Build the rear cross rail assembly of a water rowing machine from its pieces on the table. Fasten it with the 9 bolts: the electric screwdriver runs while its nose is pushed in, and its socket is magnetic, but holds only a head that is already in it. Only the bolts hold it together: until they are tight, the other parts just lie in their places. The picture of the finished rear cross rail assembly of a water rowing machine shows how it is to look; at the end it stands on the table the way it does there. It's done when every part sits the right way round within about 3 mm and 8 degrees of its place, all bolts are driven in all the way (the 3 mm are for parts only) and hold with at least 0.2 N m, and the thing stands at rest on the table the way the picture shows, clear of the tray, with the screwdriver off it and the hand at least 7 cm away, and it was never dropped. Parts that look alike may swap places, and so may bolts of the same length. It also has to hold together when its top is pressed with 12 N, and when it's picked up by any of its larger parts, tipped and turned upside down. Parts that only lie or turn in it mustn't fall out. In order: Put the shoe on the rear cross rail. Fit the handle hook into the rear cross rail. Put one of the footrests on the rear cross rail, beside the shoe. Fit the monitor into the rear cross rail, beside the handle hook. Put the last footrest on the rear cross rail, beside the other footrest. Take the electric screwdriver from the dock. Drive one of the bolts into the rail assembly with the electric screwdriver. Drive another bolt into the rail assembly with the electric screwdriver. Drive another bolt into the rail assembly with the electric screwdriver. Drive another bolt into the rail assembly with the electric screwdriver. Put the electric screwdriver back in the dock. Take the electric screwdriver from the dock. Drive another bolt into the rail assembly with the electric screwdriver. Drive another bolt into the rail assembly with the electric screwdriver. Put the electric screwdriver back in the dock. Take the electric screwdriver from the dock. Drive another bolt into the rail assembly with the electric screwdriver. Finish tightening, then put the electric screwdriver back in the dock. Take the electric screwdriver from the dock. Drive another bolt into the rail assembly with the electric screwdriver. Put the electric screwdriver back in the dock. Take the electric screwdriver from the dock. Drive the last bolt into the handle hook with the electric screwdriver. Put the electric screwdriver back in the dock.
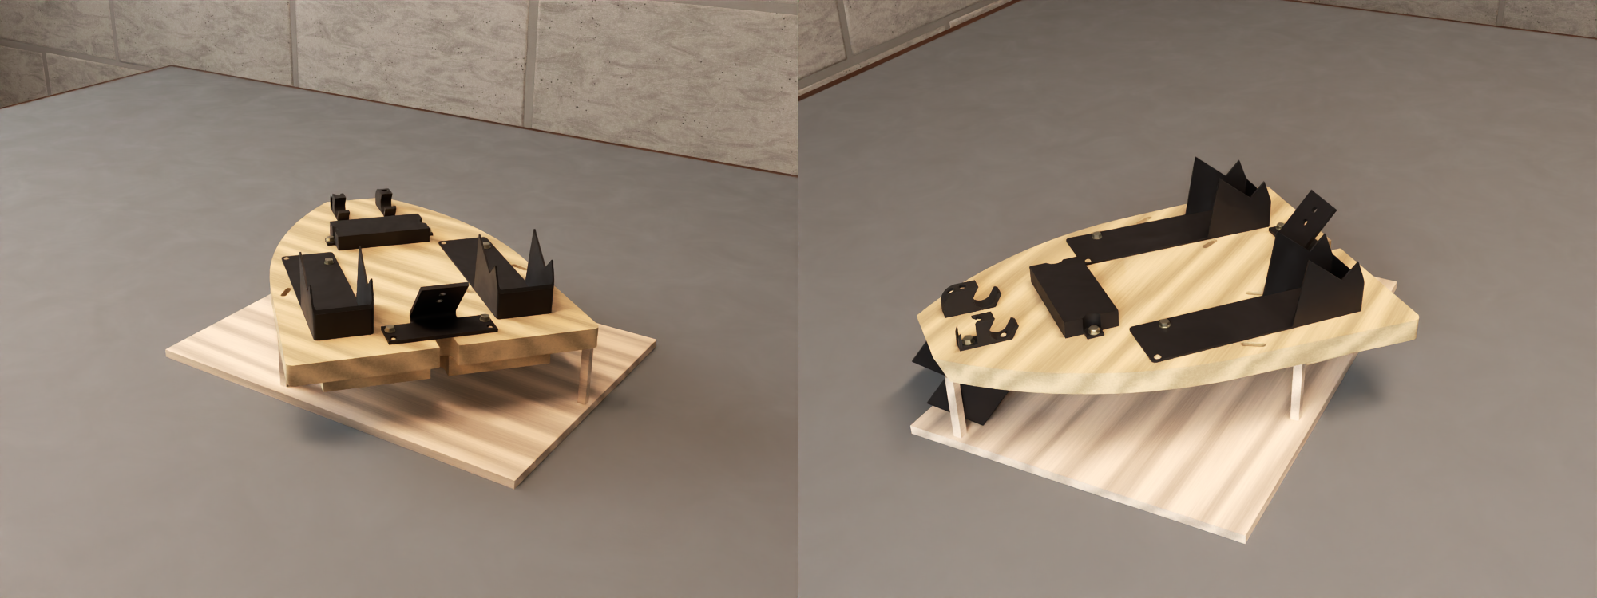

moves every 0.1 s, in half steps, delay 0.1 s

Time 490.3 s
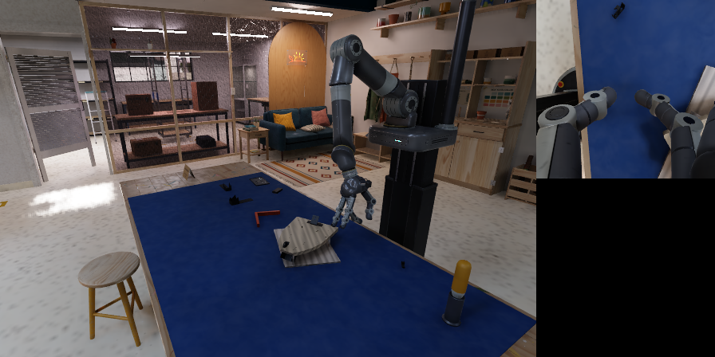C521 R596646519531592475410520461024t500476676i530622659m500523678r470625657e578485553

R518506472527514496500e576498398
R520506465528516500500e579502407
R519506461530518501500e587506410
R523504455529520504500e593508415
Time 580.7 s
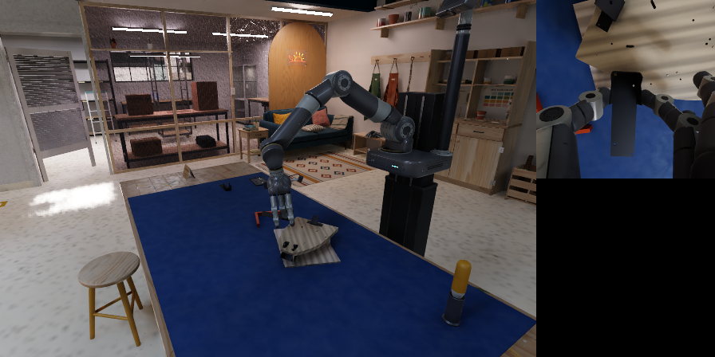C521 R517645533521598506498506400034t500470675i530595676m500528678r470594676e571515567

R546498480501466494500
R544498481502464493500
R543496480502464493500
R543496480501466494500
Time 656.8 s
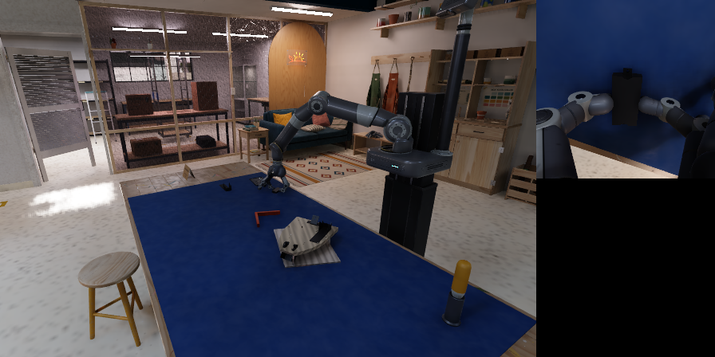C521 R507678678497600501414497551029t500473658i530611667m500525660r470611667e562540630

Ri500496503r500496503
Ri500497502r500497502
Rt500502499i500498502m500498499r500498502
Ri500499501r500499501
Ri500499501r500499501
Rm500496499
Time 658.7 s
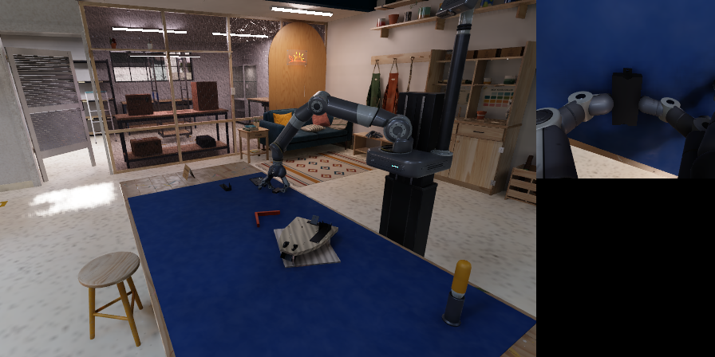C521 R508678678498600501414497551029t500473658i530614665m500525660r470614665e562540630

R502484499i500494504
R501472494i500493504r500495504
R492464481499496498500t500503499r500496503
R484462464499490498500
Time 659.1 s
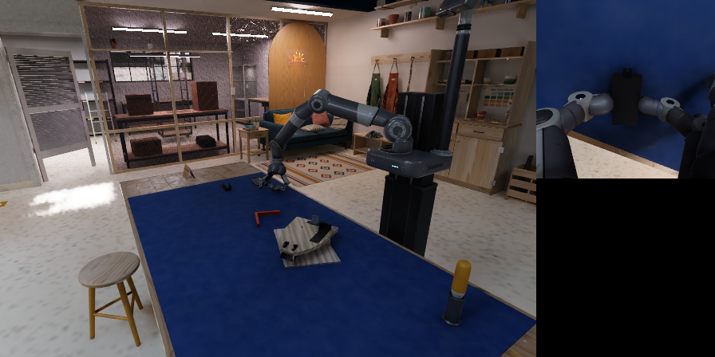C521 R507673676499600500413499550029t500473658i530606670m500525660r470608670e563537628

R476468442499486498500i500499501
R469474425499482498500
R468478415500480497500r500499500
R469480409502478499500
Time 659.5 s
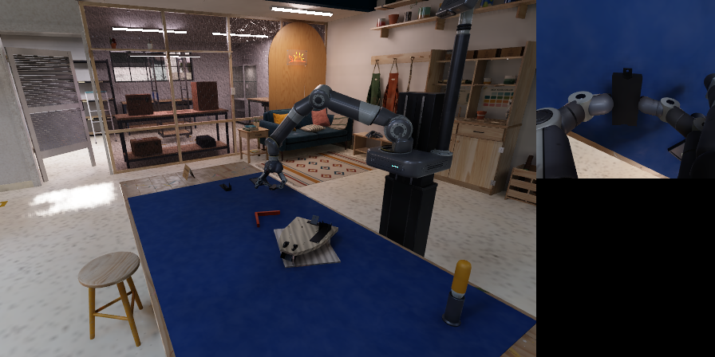C521 R502667663500600499408500539029t500473658i530606671m500525660r470606671e562532622

R471484405500478500500
R474488405499478498500
R474490405499478498500
R478492404499478498500
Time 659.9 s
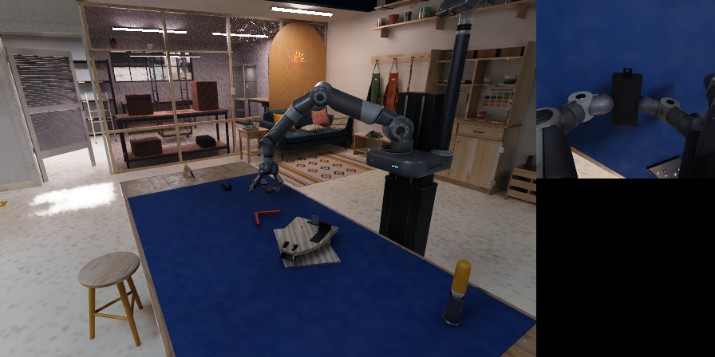C521 R495664639500600499402500521029t500473658i530605671m500525660r470605671e561528608

R482490403499476498500
R487488402500476500500
R491488401500478500500
R495488400499478498500
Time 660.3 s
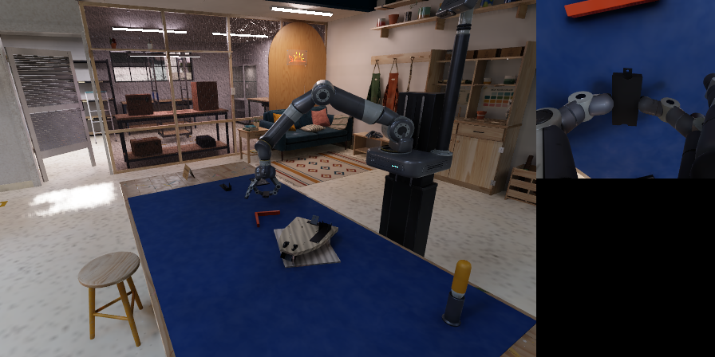C521 R492662620501600499400501505029t500473658i530605671m500525660r470605671e561526600

R497490402499476498500
R498490400500476500500
R502488399500478500500
R507488401500478500500
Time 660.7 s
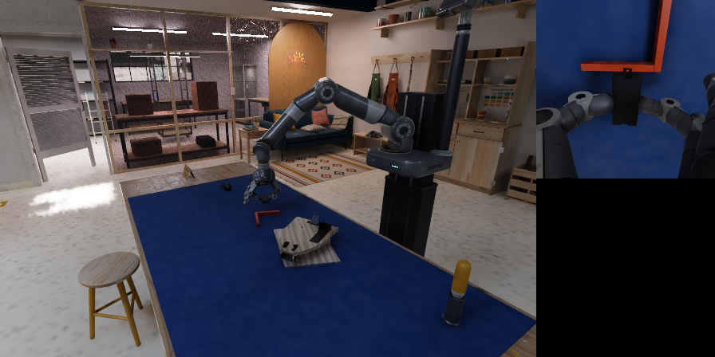C521 R491659598501600499401501487029t500473658i530605671m500525660r470605671e562523589

R512490402500476500500
R516490404499476498500
R518490402499476498500
R518492405500476500500
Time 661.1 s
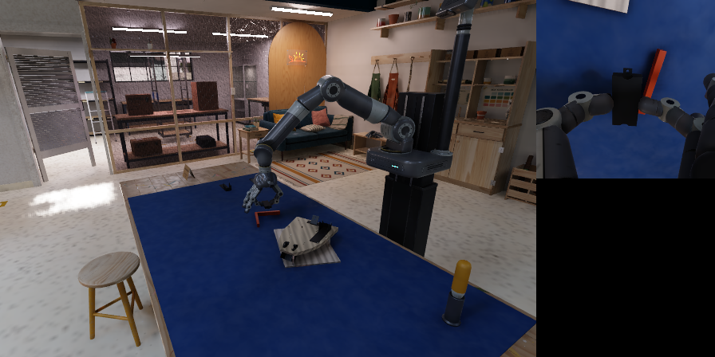C521 R494657576502600499405501469029t500473658i530605671m500525660r470605671e564521579

R522496407500476500500
R526494406500476500500
R530492405500476500500
R534492407500476500500
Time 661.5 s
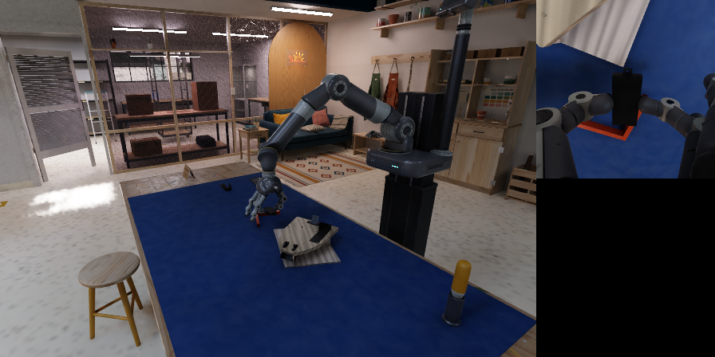C521 R499655555502600500412501452029t500473658i530605671m500525660r470605671e568519569

R539494408500476500500
R543498410498476501500
R545500413500476500500
R547498412500476500500
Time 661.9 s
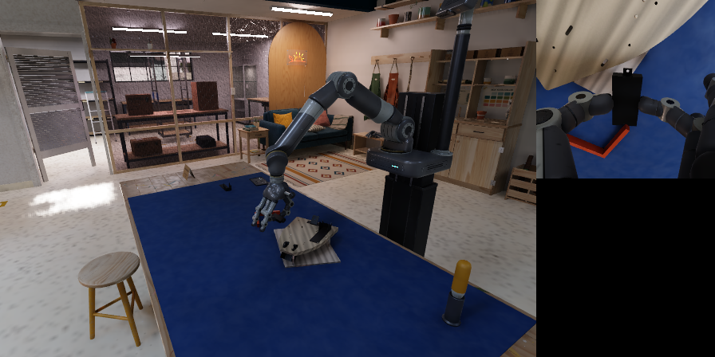C521 R508655534501600500423501436029t500473658i530605671m500525660r470605671e573517560

R547494412500476500500
R548494416500474500500
R550500422498476501500
R548510432498480501500
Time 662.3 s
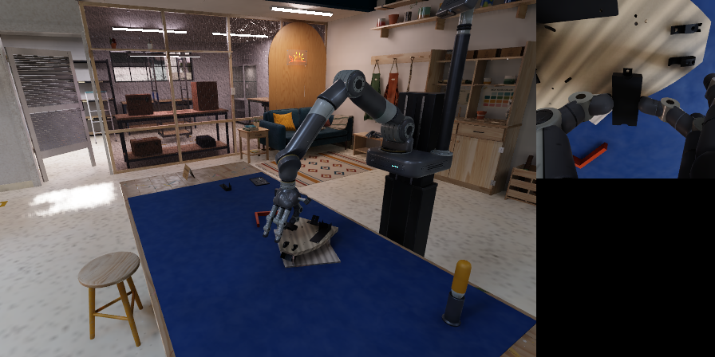C521 R519654513500600500438500421029t500473658i530605671m500525660r470605671e579515550

R536518449500484500500
R524526467500488500500
R513526484
R505520496m500497499
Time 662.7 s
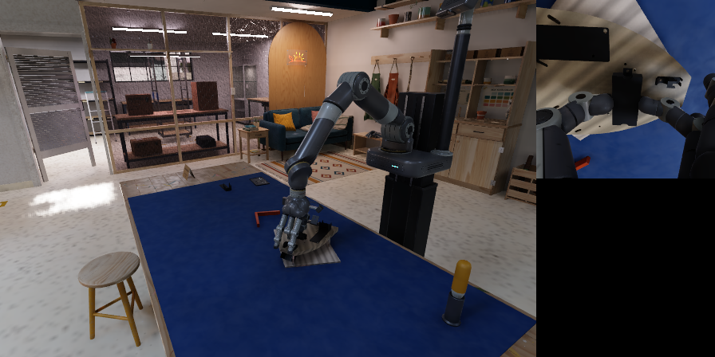C521 R525658505500600500446500416029t500473658i530605671m500525660r470605671e581517545

R501512502
hold
R500500500
hold
R500500500
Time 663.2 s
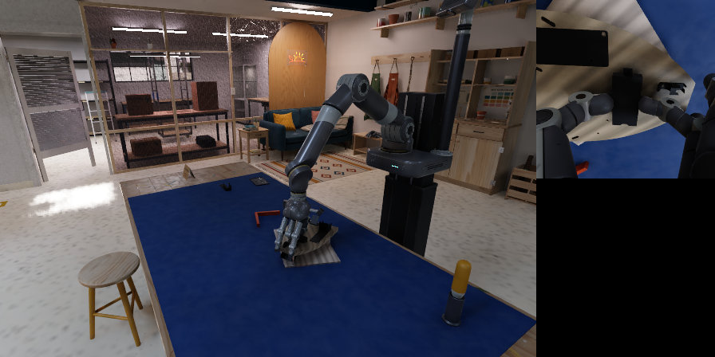C521 R526661505500600500446500416029t500473658i530605671m500525660r470605671e580519544

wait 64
Rt500503498
hold
hold
hold
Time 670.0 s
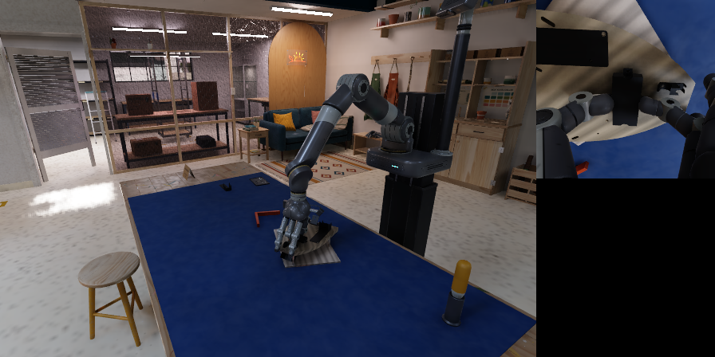C521 R525661505500600500446500416029t500473657i530605671m500526660r470605671e580519544

Rt500502499
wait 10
Rm500496499
hold
hold
hold
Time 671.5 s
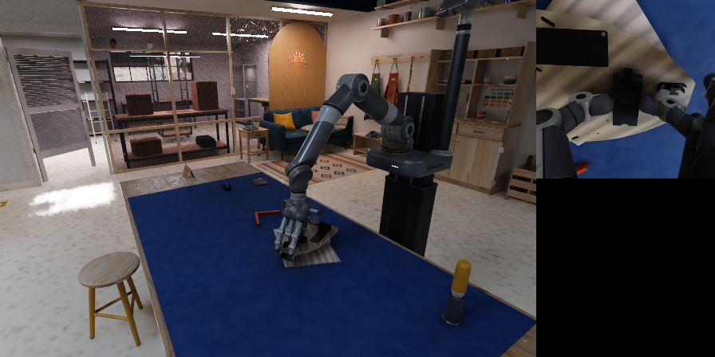C521 R525661505500600500446500416029t500473657i530605671m500526660r470605671e580519544

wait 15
Rt500502500
hold
hold
Rm500496498
hold
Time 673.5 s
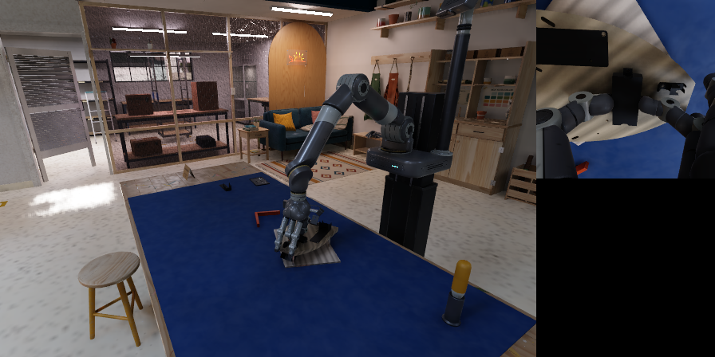C521 R525661505500600500446500416029t500473658i530605671m500525660r470605671e580519544

R500502503502498499500
R501506504
R501508504
R501506502
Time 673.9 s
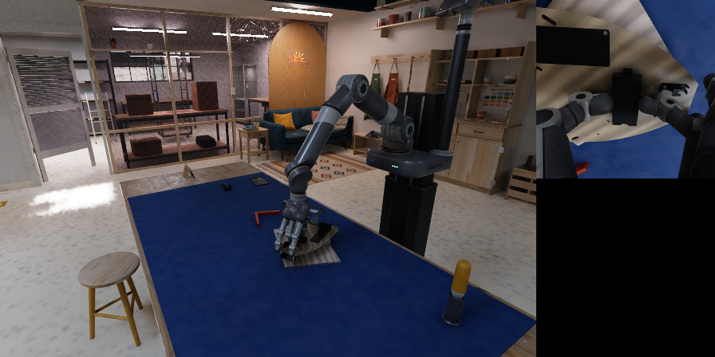C521 R526662506501600501446501416029t500473658i530605671m500525660r470605671e579520544

R500506500
hold
R500502500
hold
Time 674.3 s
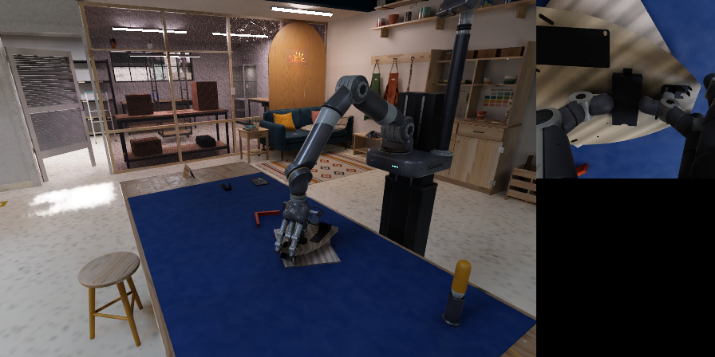C521 R526663506501600501446501416029t500473658i530605671m500525660r470605671e579520544

hold
hold
hold
hold
hold
hold
hold
hold
hold
hold
hold
hold
hold
hold
hold
hold
hold
hold
hold
hold
hold
hold
Rm500497499
hold
hold
hold
hold
hold
hold
Rt500503499
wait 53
Rt500503498
hold
Rt500502499
Rm500497499
hold
hold
Rt500502500
hold
hold
hold
hold
hold
hold
hold
hold
hold
Rt500502499
hold
hold
hold
hold
hold
Rm500497500
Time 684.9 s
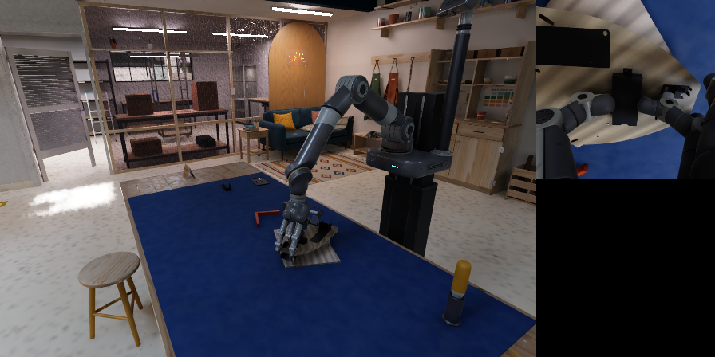C521 R526663506501600501446501416027t500474657i530605671m500525660r470605671e579520544

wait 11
Rt500501500m500499500
Rt500499500m500501500
Rt500498500m500502500
Rt500496500m500504500
Rt500495500m500505500
Rm500505500
Rt500497500m500504500
Rm500503500
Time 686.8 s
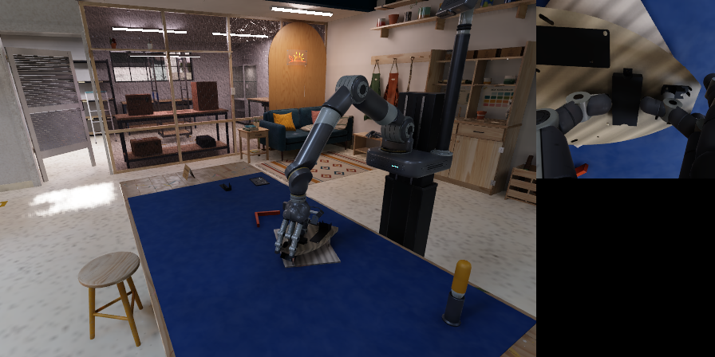C521 R526663506501600501446501416037t500470657i530605671m500530659r470605671e579520544

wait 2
R500498500m500501501
R500494500
R498482501i500507496m500499500r500507496
R500470503t500499500i500513491r500512492
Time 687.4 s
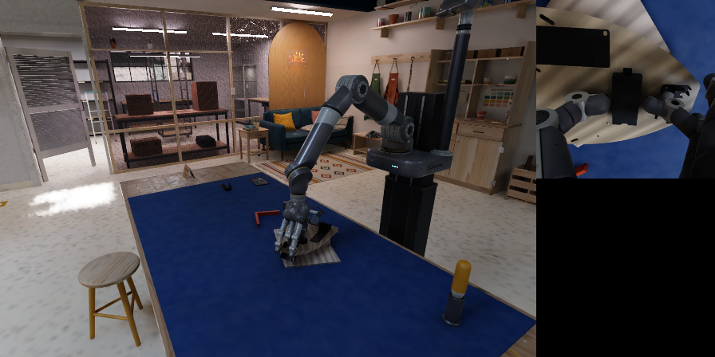C521 R526662505501600501446501416039t500469657i530605671m500531660r470605671e579520544

R501458502i500515489r500513491
R502450499i500512491m500499500r500512491
R500456497i500508494r500509493
R500468500
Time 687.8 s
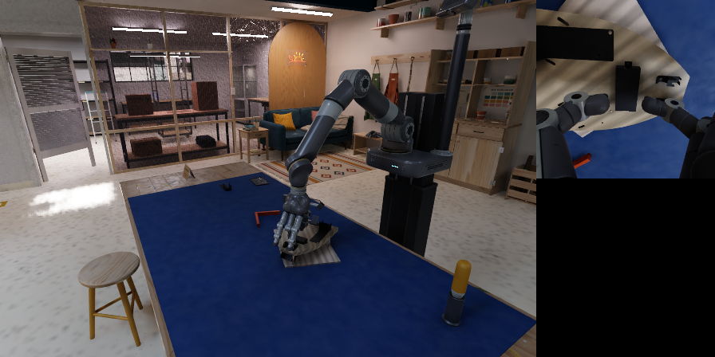C521 R526652505500600500446501416038t500468657i530622659m500530660r470620660e583513547

R500484500i500501499
R500496500502500499500i500501499
Ri500502498r500501499
hold
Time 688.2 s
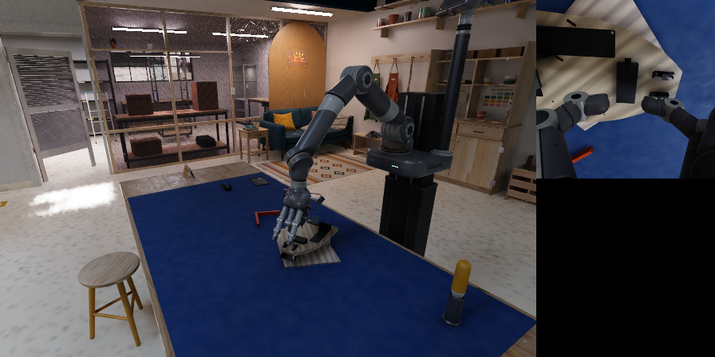C521 R526649506501600501447502415038t500468657i530623659m500530660r470624658e583512547

hold
hold
Ri500503497
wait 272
R500494500
R500482500
R501466502
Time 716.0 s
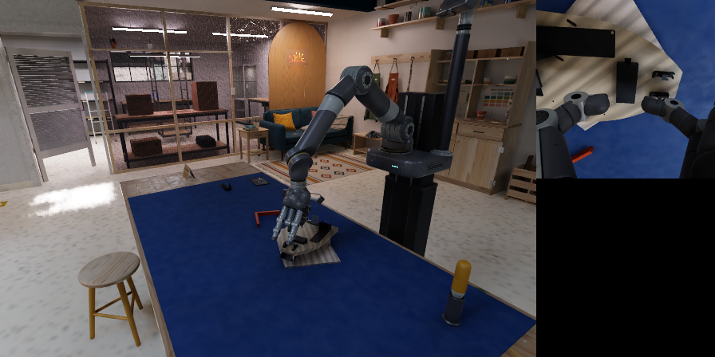C521 R526648505501600501447502416038t500468657i530622659m500530660r470625657e584511547

R504448502
R505432503
R507418505
R507418505
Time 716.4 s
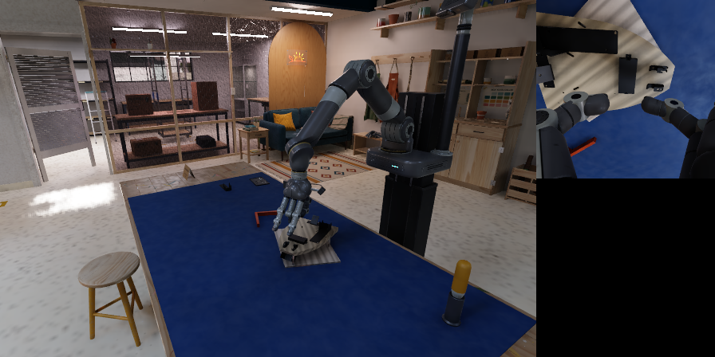C521 R526635506501600501447501415038t500468657i530622659m500530660r470625657e590503551

R503428503
R500446500
R500464500
R500480500
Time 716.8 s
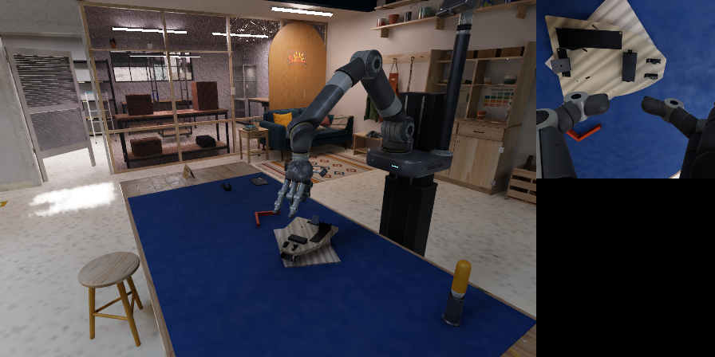C521 R527621507501600501447501415038t500468657i530622659m500530660r470625657e594497554

hold
hold
hold
hold
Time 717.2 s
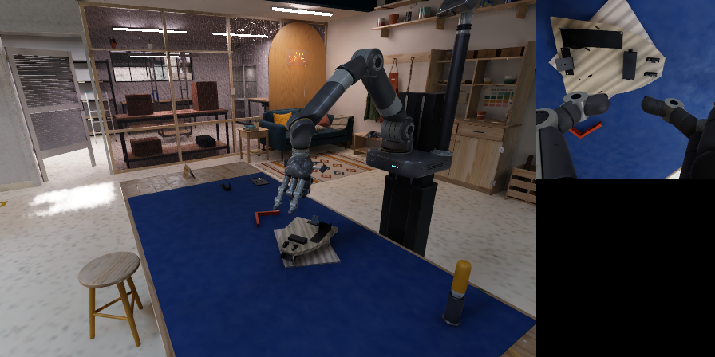C521 R527619506501600501447502416038t500468657i530622659m500530660r470625657e594497555

hold
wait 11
R498500504 B498500495
R492500512500502500500 B494500486
R483498527500506500500 B490500475
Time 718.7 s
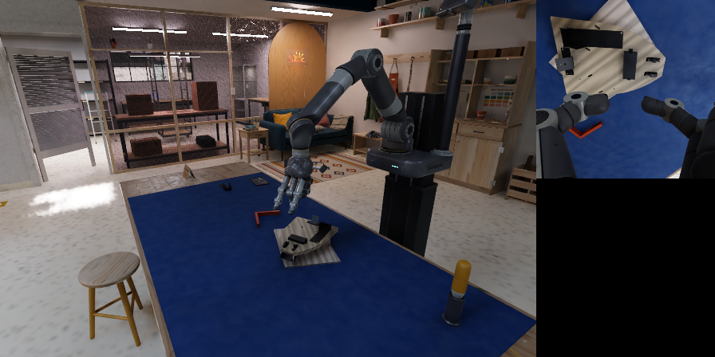C521 R526620509501600501446502416038t500468657i530622659m500530660r470625657e594497557

R476498540500508500500 B485500465
R473500546500508500500 B481501456
R477500545498508501500 B478501447
R480498545498508501500 B475501440
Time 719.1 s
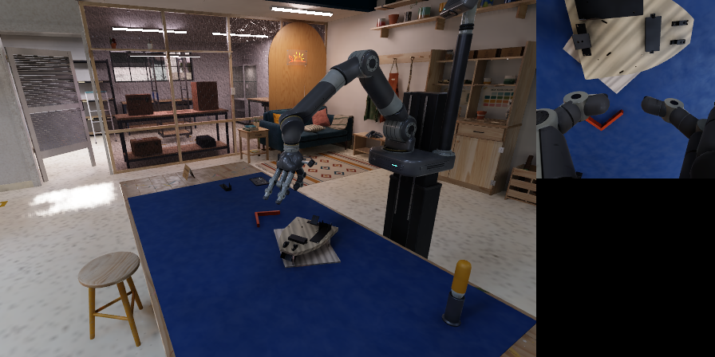C521 R518619537501600502432502427038t500468657i530622659m500530660r470625657e594497573

R485498538500508500500 B472502434
R490500535500508500500 B470502428
R494500531 B469502426
R497500521500502500500 B468502424
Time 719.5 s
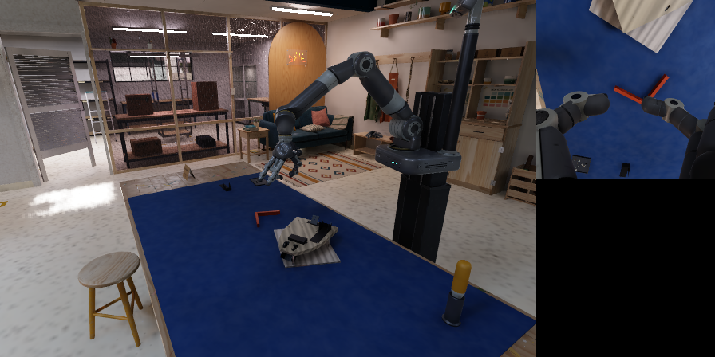C521 R518619583501600501415502448038t500468657i530622659m500530660r470625657e601497597

R499498514500502500500 B468503422
R502500509500502500500 B468503423
R501500502 B469502428
R499500486501498502500 B470502433
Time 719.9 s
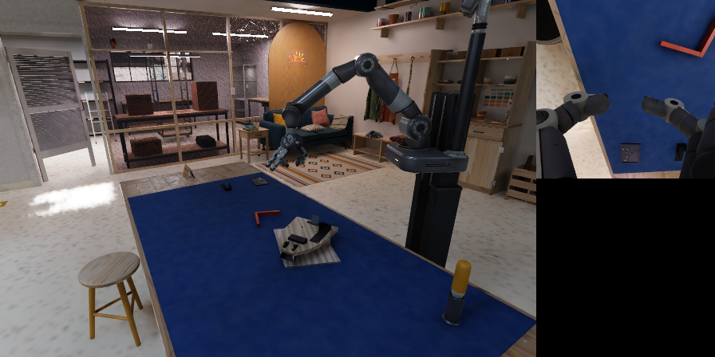C521 R531619627502600500404502471038t500468657i530622659m500530660r470625657e615497618

R497500477 B473502436
R496500480500496500500 B476502442
R492500475500494500500 B479501450
R492500465500494500500 B482501459
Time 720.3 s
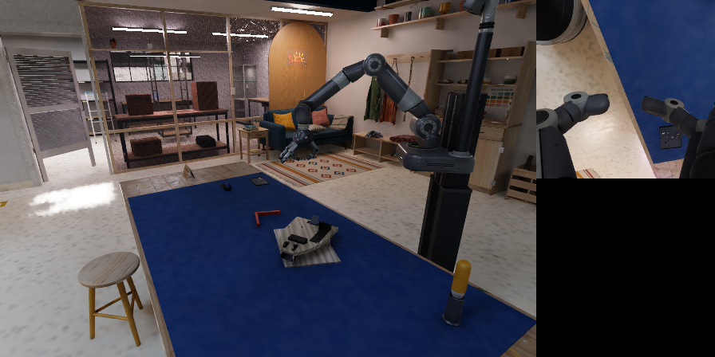C521 R548619652501600500401501487038t500468657i530622659m500530660r470625657e628497629

R489498455500494500500 B486501468
R487500456500492500500 B491501478
R486502455502492499500 B495501488
R485502453502492499500 B501501496
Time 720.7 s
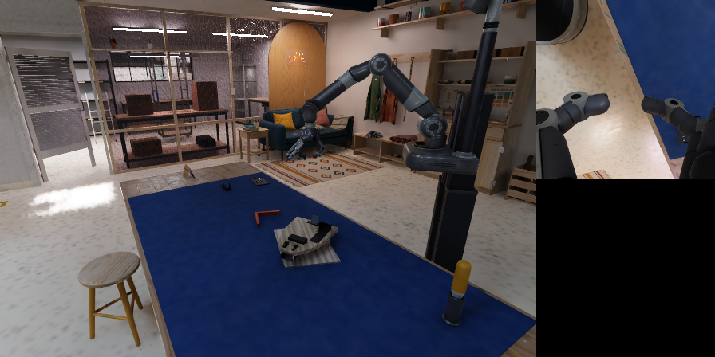C521 R555619655501600500400501490038t500468657i530622659m500530660r470625657e633497630

R488500458500492500500 B508501499
R490500472500494500500 B516501499
R494502489 B524501498
B532500496
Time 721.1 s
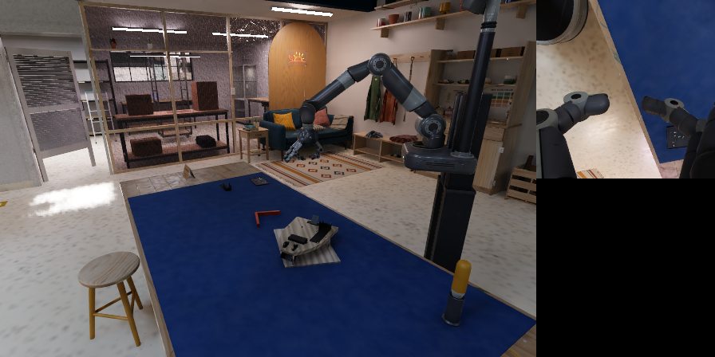C521 R548619648501600501401501485038t500468657i530622659m500530660r470625657e626497629

R500500503 B539500495
R501500507 B545500497
R498500501 B551500498
R497502497 B557500498
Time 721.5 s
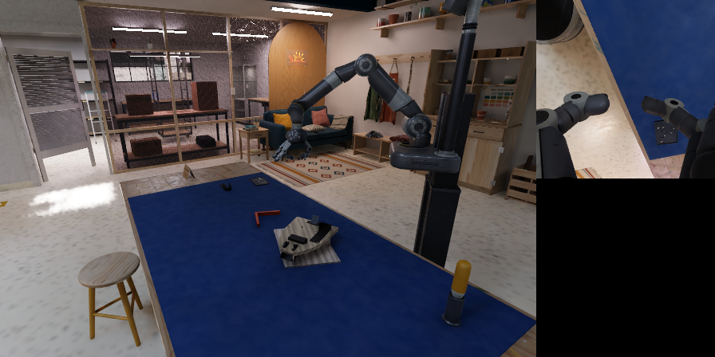C521 R533619654501600501401501486038t500468657i530622659m500530660r470625657e613497634

B562500498
B564500497
B567500497
B569499498
